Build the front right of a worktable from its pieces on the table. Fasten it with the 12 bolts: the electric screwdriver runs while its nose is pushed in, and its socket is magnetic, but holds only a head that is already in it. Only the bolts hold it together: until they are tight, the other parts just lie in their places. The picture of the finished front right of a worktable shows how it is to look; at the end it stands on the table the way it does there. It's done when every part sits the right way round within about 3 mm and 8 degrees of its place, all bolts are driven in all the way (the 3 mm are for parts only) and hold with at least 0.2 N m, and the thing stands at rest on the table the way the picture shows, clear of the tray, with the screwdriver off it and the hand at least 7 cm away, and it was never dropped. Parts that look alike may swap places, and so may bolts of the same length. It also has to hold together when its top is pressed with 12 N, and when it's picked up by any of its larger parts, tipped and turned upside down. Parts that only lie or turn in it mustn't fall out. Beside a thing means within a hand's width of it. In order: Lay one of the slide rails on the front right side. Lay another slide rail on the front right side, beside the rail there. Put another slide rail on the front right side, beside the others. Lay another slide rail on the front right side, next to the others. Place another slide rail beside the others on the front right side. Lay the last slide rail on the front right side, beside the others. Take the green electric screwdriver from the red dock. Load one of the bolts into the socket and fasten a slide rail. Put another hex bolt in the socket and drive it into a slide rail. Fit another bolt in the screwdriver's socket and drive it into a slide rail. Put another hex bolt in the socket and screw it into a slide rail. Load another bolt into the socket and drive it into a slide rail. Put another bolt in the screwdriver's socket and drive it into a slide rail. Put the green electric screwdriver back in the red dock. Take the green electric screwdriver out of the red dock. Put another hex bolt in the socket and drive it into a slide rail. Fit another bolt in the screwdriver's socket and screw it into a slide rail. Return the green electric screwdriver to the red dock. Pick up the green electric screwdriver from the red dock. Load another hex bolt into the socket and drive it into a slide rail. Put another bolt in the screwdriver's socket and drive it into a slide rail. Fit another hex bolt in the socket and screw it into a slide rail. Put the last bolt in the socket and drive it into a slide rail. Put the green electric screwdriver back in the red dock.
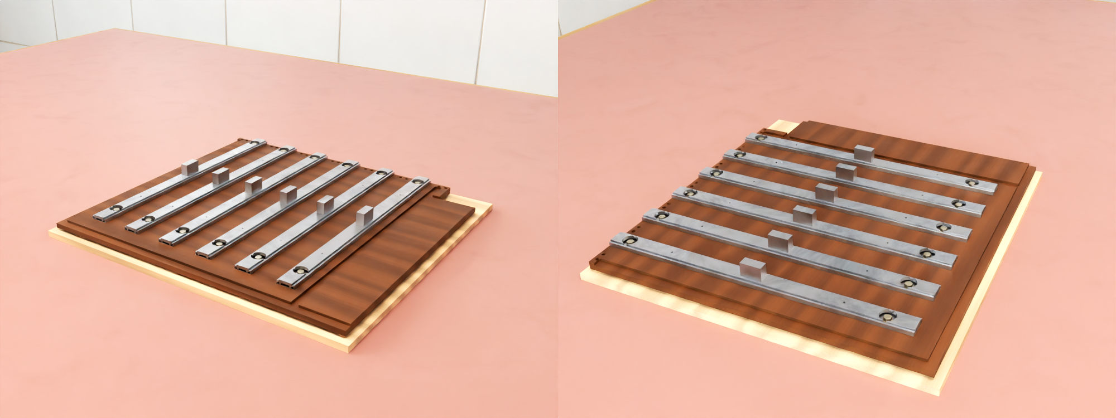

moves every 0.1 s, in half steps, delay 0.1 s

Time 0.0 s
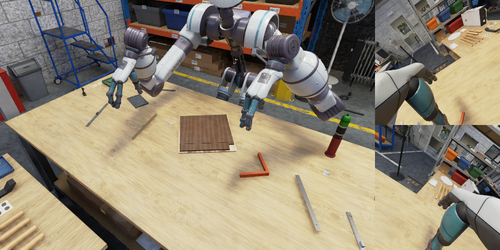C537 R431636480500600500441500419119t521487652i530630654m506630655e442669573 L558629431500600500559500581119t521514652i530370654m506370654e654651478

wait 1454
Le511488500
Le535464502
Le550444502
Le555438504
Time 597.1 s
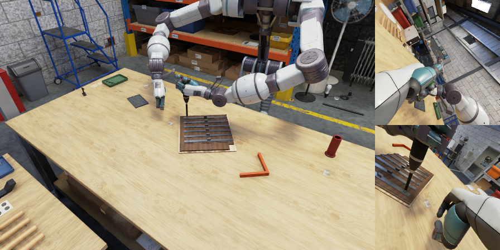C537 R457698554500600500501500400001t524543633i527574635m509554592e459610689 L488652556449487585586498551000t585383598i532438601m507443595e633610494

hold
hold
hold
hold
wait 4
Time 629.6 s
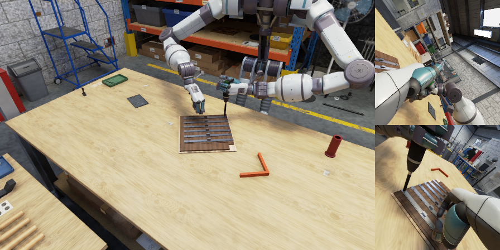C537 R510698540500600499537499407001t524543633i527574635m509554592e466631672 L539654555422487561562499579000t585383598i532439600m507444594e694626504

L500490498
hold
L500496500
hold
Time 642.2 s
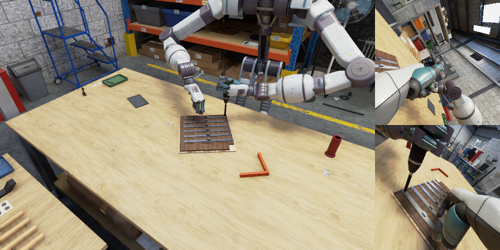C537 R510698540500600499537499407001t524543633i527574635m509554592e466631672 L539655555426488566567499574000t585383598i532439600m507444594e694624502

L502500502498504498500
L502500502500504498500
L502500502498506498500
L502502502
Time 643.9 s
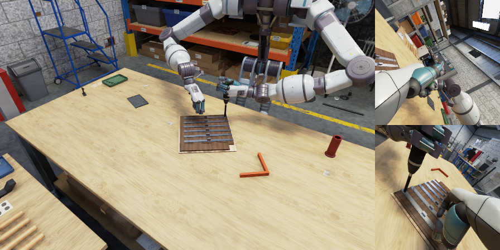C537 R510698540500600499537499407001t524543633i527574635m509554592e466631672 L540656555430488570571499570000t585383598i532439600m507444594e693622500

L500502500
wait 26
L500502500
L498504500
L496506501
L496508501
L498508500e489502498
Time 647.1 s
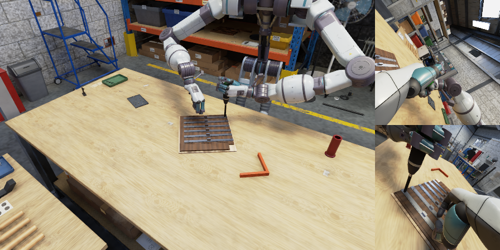C537 R510698540499600499537499407001t524543633i527574635m509554592e466631672 L540657555430489570571499570000t585383598i532439600m507444594e693622501

Lm500500496
hold
L500504498
hold
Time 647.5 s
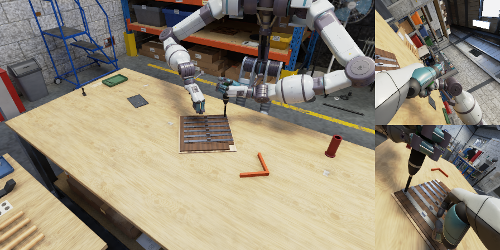C537 R510698540500600499537499407001t524543633i527574635m509554592e466632672 L539658556430490570571499571000t585383598i532439600m507444594e692622500

L500504500
hold
L502504500
hold
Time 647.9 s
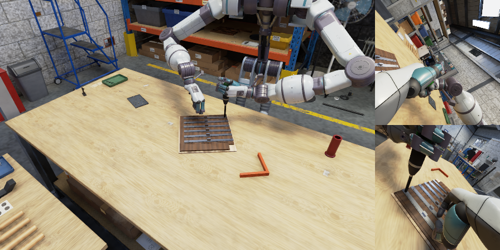C537 R510698540500600499537499407001t524543633i527574635m509554592e466632672 L539658555430490571571500571000t585384598i532439600m507444594e692622500

L502504500
L502502500
L502500498
L502498498
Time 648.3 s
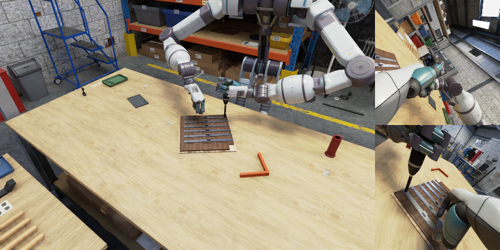C537 R510698540500600499537499407001t524543633i527574635m509554592e466632672 L540658555430490571571500570000t585384598i532439600m507444594e692622500

L502498498
L502498498
hold
hold
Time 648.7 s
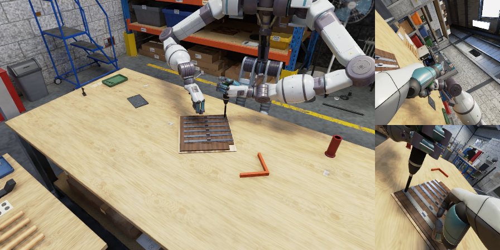C537 R510698540500600499537499407001t524543633i527574635m509554592e466632672 L540657555430489571571499570000t585384598i532439600m507444594e693621500

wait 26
L500500500
L500496500
L500494502
L500492502
L500492500
hold
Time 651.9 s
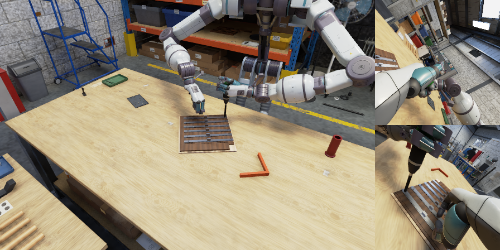C537 R510698540500600499537499407001t524543633i527574635m509554592e466632672 L540656555430488570571499570000t585384598i532439600m507445594e693621500

L500498500500500500500
hold
hold
hold
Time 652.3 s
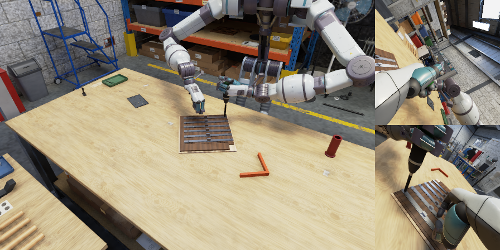C537 R510698540500600499537499407001t524543633i527574635m509554592e466631672 L540655555430488570571499570000t585384598i532439600m507445594e693621500

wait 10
L500494500
L500490498
L500486498m500500496
L500486500
hold
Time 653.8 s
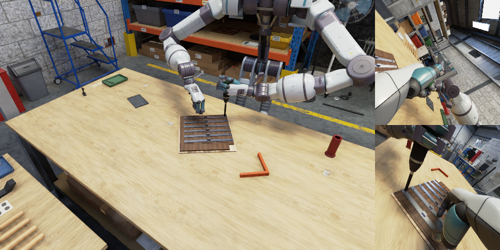C537 R510698540500600499537499407001t524543633i527574635m509554592e466632672 L540654555430488570571499570000t585384598i532439600m507445594e693621500

L500496500i500501497
hold
hold
hold
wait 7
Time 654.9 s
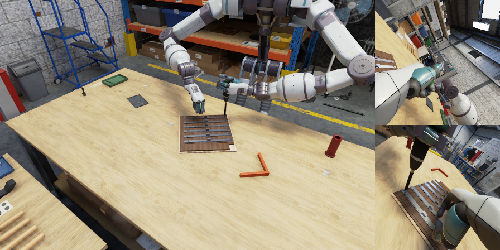C537 R510698540500600499537499407001t524543633i527574635m509554592e466632672 L540653555430488570571499570000t585384598i532439600m507445594e694620500

hold
hold
hold
hold
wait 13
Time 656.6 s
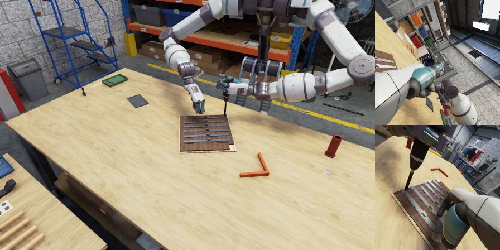C537 R510698540500600499537499407001t524543633i527574635m509554592e466632672 L540653555430488570571499570000t585384598i532439600m507445594e694620500

hold
hold
hold
hold
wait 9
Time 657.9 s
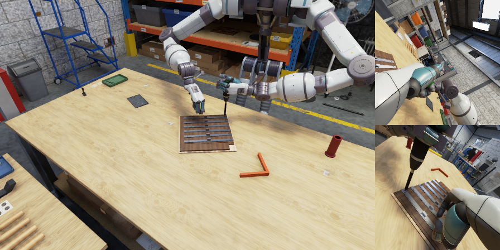C537 R510698540500600499537499407001t524543633i527574635m509554592e466632672 L540653555430488570571499570000t585384598i532439600m507445594e694620500

hold
hold
hold
hold
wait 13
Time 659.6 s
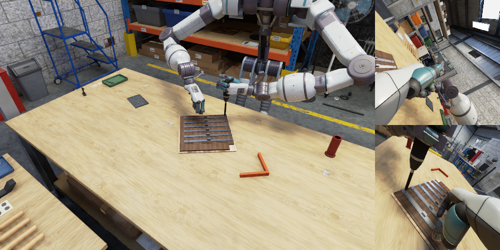C537 R510698540500600499537499407001t524543633i527574635m509554592e466632672 L540653555430488570571499570000t585384598i532439600m507445594e694620500

hold
hold
hold
hold
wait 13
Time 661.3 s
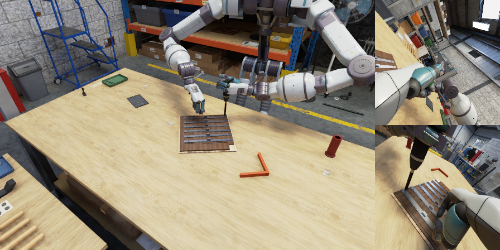C537 R510698540500600499537499407001t524543633i527574635m509554592e466632672 L540653555430488570571499570000t585384598i532439600m507445594e694620500

hold
hold
hold
hold
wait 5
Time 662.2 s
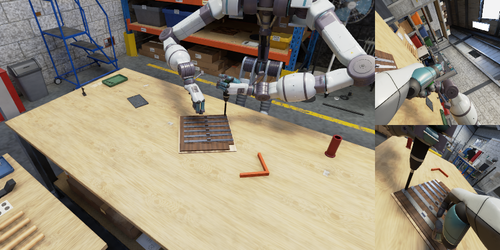C537 R510698540500600499537499407001t524543633i527574635m509554592e466632672 L540653555430488570571499570000t585384598i532439600m507445594e694620500

hold
hold
hold
hold
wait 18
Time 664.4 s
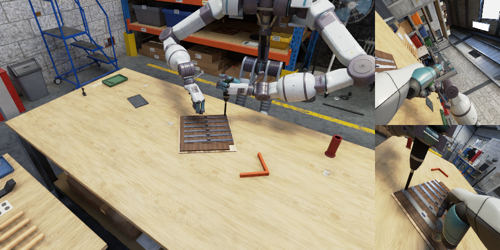C537 R510698540500600499537499407001t524543633i527574635m509554592e466632672 L540653555430488570571499570000t585384598i532439600m507445594e694620500

hold
hold
hold
hold
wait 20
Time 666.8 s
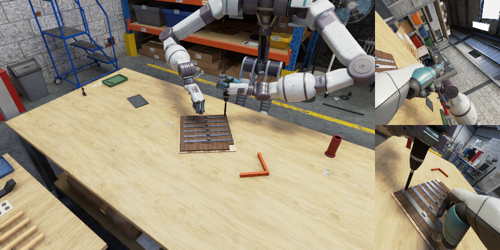C537 R510698540500600499537499407001t524543633i527574635m509554592e466632672 L540653555430488570571499570000t585384598i532439600m507445594e694620500

hold
hold
hold
hold
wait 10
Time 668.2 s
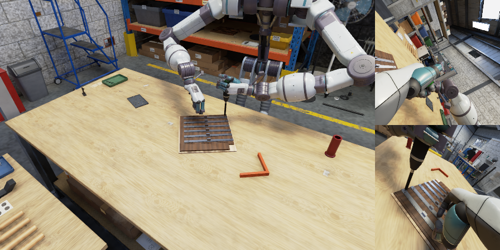C537 R510698540500600499537499407001t524543633i527574635m509554592e466632672 L540653555430488570571499570000t585384598i532439600m507445594e694620500

hold
hold
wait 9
L502500502498500500500
L503502505496500501500
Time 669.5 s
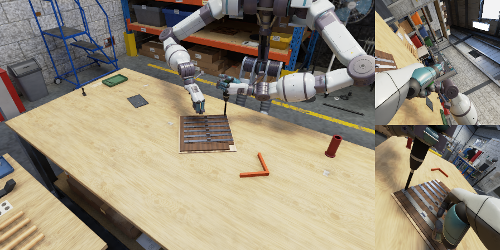C537 R510698540500600499537499407001t524543633i527574635m509554592e466632672 L540653555430488570571499570000t585384598i532439600m507445594e694620500

L503504505
L500504502496500499500
L500504500498498498500
L498502498
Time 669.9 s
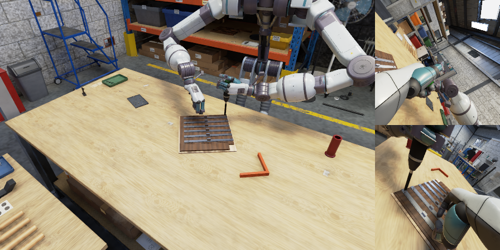C537 R510698540500600499537499407001t524543633i527574635m509554592e466632672 L540653555430488570571501571000t585384598i532439600m507445594e694621500

L498502500498496500500
L500502500498494500500
L500504500e501506504
L500502498500496498500
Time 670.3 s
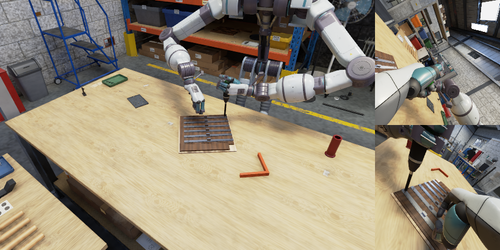C537 R510698540500600499537499407001t524543633i527574635m509554592e466632672 L540654555428488568569501572000t585384598i532439600m507445594e694623501

L498500498498494498500
L498502500498494498500
L498502500498496498500
L500504498500496498500
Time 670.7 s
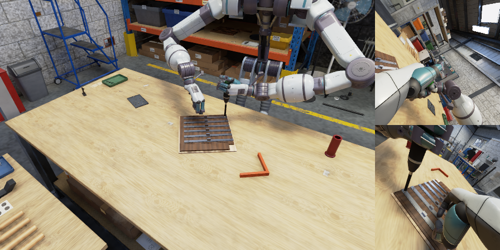C537 R510698540500600499537499407001t524543633i527574635m509554592e466632672 L540655555426488566566501575000t585384598i532439600m507445594e694624502

L500502498500494500500
L500502498498494500500
L498502498498496498500
L498502498500496498500
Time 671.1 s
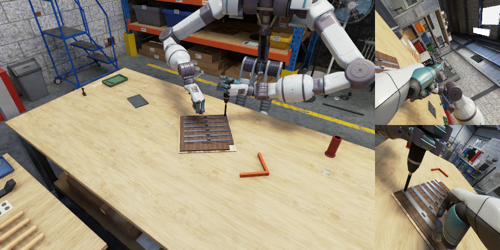C537 R510698540500600499537499407001t524543633i527574635m509554592e466631672 L539655555423488563564501577000t585384598i532439600m507445594e695626504

L500502500500496500500
L500504502
L500504502
hold
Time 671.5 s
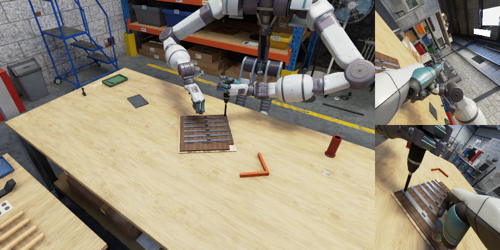C537 R510698540500600499537499407001t524543633i527574635m509554592e466632672 L539656555422489561562501579000t585384598i532439600m507445594e695627504

hold
hold
L502502498
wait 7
L500502500
L500498500
